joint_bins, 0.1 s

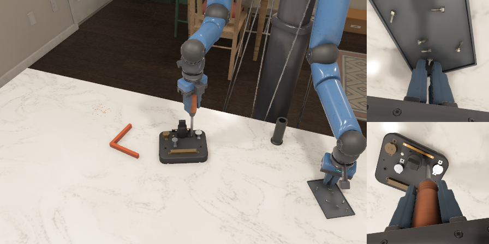R joints -30 16 84 0 -100 -56, 475 16 942, 1 1 -100, -100 6 0, 32. L joints 54 3 71 -4 -82 154, 260 485 780, -14 -7 -99, 44 -90 0, 10. Torso joints 816. Base. Camera 1082 658 1674, -49 -55 -68, -75 66 0

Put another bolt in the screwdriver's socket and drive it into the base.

128 128 128 128 128 128 0 128 128 127 128 129 128 28 128 128 128 128
